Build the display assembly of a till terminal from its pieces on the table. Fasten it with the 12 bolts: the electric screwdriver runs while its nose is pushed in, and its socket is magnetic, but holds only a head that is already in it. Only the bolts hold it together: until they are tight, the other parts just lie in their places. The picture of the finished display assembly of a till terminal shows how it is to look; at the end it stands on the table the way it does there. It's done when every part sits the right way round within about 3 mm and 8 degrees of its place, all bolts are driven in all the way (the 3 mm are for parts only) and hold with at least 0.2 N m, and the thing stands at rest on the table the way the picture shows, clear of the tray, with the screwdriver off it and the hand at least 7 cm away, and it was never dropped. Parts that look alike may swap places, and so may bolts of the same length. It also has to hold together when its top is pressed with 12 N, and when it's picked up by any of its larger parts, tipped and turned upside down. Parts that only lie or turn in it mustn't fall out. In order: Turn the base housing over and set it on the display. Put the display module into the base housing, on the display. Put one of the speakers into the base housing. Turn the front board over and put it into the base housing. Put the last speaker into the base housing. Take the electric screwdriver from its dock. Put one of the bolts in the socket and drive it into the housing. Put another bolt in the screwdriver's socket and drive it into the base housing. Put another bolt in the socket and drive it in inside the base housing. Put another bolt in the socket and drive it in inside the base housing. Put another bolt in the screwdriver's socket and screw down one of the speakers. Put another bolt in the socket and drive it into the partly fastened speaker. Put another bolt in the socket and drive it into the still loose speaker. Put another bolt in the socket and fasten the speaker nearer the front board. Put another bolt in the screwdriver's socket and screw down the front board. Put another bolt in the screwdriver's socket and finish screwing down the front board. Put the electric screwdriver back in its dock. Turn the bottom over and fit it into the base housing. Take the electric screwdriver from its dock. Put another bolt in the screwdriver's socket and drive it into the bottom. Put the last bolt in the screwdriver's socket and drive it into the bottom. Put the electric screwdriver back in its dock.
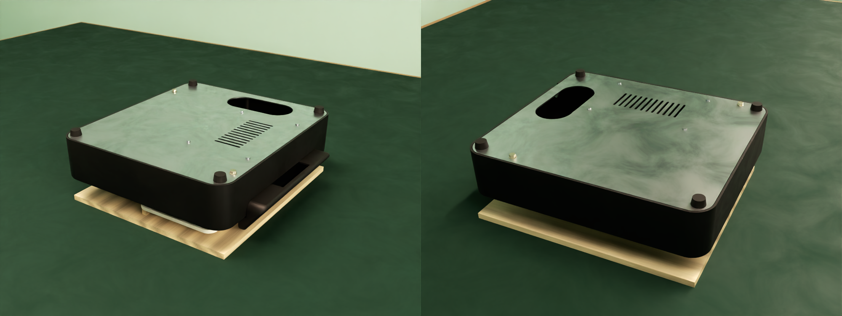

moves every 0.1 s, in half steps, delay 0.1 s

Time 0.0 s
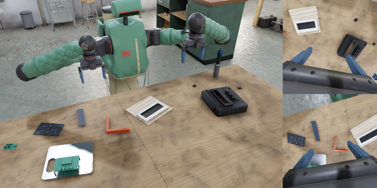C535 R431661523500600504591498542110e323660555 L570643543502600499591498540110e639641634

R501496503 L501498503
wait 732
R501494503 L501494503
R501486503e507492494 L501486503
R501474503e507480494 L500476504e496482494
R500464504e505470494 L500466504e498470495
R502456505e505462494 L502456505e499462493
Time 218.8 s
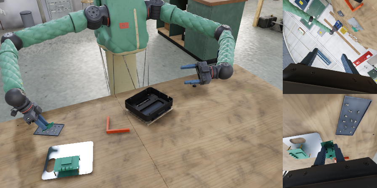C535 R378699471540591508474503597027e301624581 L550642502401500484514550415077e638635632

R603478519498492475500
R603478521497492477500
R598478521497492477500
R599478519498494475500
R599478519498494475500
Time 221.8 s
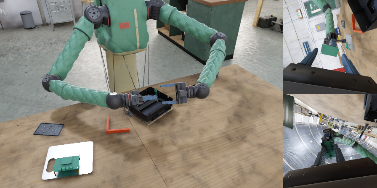C535 R518671495599505515484552584027e357681555 L524669498401500484508587452077e627643620

hold
hold
L501496503
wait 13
L493496501
L481494498
L473494496501498498500
L472496498
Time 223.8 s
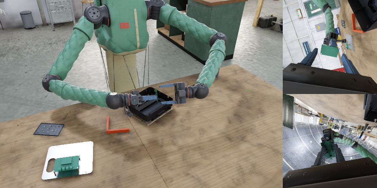C535 R518671495599505515484552584027e357681555 L521669497401501483509587452077e626642618

L478496499
L485496500
L493496501
hold
L501496503500500500460
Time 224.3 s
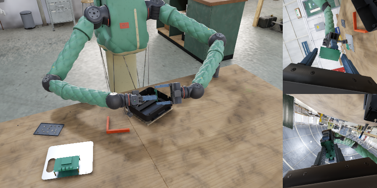C535 R518671495599505515484552584027e357681555 L516669496402501483510587452077e624643617

L501496503500500500460
L501496503498500499460
hold
L501496503499500502490
L501496503499500502490
L501496503500500500490
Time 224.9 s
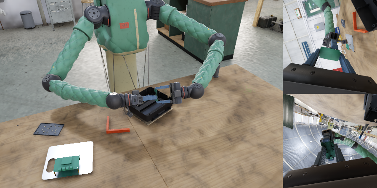C535 R518671495599505515484552584027e357680555 L516669496401501483509587452063e624643617

hold
hold
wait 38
R500498504500500500515
R500498504500500500513
hold
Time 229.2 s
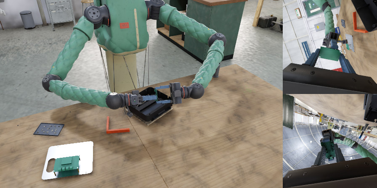C535 R518671495599505515484552584027e357681555 L516669496401501483509587452063e624642617

R501496503
R499496502
R485496500
R464496497497500501500
R440494492491500505500
